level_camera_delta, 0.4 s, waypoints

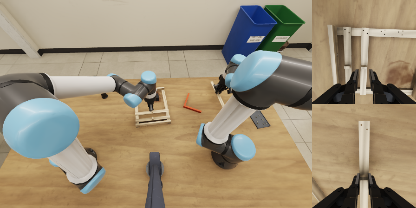R 462 773 600, 0 100 0, -99 0 -15, 17. L -37 762 459, 0 100 0, -16 0 99, 25. Camera 850, 0 85 53, 100 0 0

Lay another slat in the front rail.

R417484488499530500483 L416478485499454500508
